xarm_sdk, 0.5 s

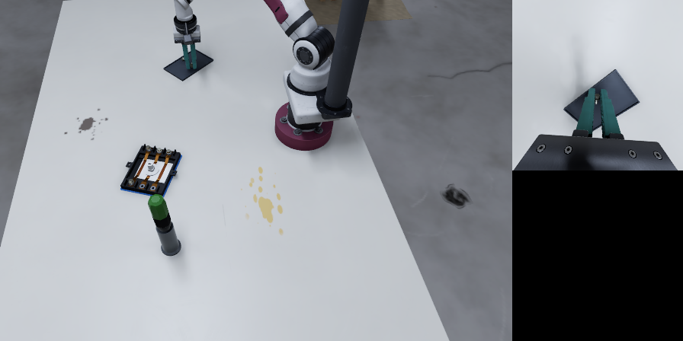R 313 -321 791, 1 -1 -100, 100 -6 1, 10. Camera 275 837 1661, -10 -61 -78, -99 15 1
arm.set_servo_cartesian([313.3, -320.7, 791.4, 179.5, 0.4, 86.3])
arm.set_gripper_position(107)

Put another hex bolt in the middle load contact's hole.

arm.set_servo_cartesian([334.1, -264.8, 813.8, 188.2, 2.1, 113.0])
arm.set_gripper_position(1)
